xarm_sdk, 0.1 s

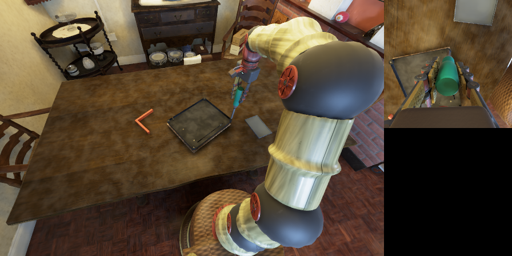R 553 -181 992, 1 -1 -100, -95 -31 0, 33. Base. Camera 47 173 1536, 56 -13 -82, -22 -97 0
arm.set_servo_cartesian([552.9, -181.1, 991.9, -179.9, -0.7, -71.7])
arm.set_gripper_position(214)
base.move(0.0, 0.0, 0.0)

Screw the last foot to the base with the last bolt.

arm.set_servo_cartesian([553.1, -180.3, 988.3, -179.8, -0.7, -71.7])
arm.set_gripper_position(0)
base.move(0.0, -0.2, 0.0)
